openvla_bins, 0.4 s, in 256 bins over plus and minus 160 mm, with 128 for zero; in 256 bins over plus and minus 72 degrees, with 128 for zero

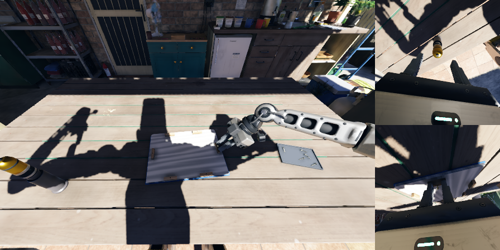R 141 86 529, -60 60 53, 10 71 -69, 21. L -457 56 273, 0 69 73, 71 51 -48, 68. Base. Head 1 47. Camera 479, 0 -68 -73

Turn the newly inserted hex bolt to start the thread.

121 126 124 136 158 91 49 128 128 128 128 128 128 158 128 128 128 128 128
